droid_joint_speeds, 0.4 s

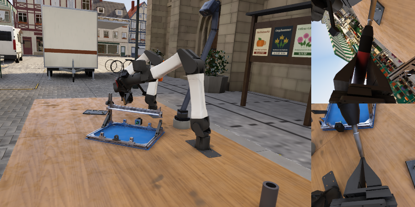R joints -36 -7 138 67 49 74, 264 -271 91, 21 66 -72, 91 -41 -11, 2. L joints 60 11 108 -16 94 42, 321 -180 205, 55 -80 -23, 53 56 -64, 31. Camera 655 1112 408, -39 -90 -21, -92 39 5

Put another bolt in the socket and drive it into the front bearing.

[0.00, 0.00, 0.00, 0.00, -0.01, 0.00, 0.77, 0.00, 0.00, 0.01, -0.01, -0.01, 0.00, 0.72]
